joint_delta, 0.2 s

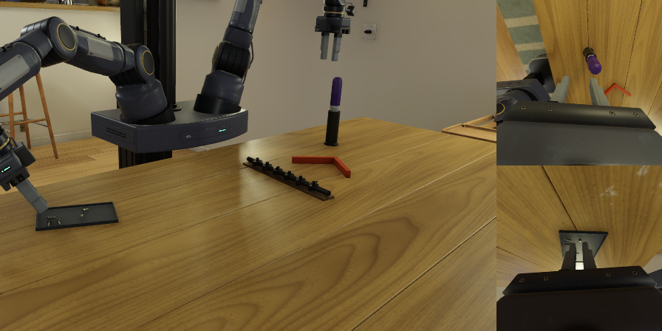R joints 60 60 9 31 4 93 -132, 412 -633 39, 13 48 -87, -97 26 0, 11. L joints -33 1 -41 97 -20 80 -105, 372 337 283, -1 -1 -100, 98 -18 -1, 38. Torso joints 455. Base. Camera 1264 -976 397, -65 70 -30, 72 69 5

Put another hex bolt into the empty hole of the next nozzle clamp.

R499504500494498504496500 B500500500
